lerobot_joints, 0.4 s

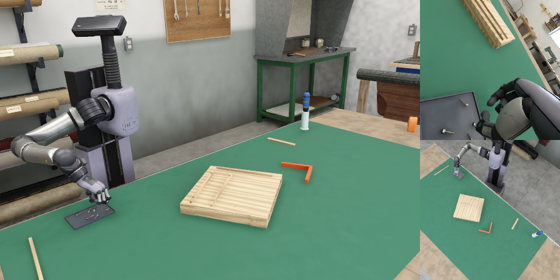R joints 127 118 54 118 -95 -61 -19, 369 -377 44, -1 -1 -100, 94 35 -1, 4, tips 14 28 91, 15 51 91, 6 36 62, -9 34 55. Torso joints 667. Base. Camera 1280 -929 654, -56 74 -37, 81 59 -4
{"j1.pos": 126.9, "j2.pos": 118.3, "j3.pos": 54.3, "j4.pos": 118.3, "j5.pos": -95.0, "j6.pos": -60.9, "j7.pos": -18.5, "grip.pos": 4, "thumb_x.pos": 14.3, "thumb_y.pos": 27.5, "thumb_z.pos": 90.6, "index_x.pos": 15.0, "index_y.pos": 50.8, "index_z.pos": 91.4, "middle_x.pos": 5.5, "middle_y.pos": 36.4, "middle_z.pos": 61.9, "ring_x.pos": -8.5, "ring_y.pos": 33.8, "ring_z.pos": 55.2, "t1.pos": 667.1, "forward.pos": 0.0, "left.pos": 0.0, "turn_left.pos": 0.0}

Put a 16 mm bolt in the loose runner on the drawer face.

{"j1.pos": 126.3, "j2.pos": 118.4, "j3.pos": 50.2, "j4.pos": 117.5, "j5.pos": -96.5, "j6.pos": -56.4, "j7.pos": -19.4, "grip.pos": 5, "thumb_x.pos": 14.1, "thumb_y.pos": 27.5, "thumb_z.pos": 90.4, "index_x.pos": 14.9, "index_y.pos": 50.6, "index_z.pos": 91.3, "middle_x.pos": 5.5, "middle_y.pos": 36.4, "middle_z.pos": 62.0, "ring_x.pos": -8.5, "ring_y.pos": 33.9, "ring_z.pos": 55.1, "t1.pos": 666.9, "forward.pos": 0.0, "left.pos": 0.1, "turn_left.pos": 0.0}
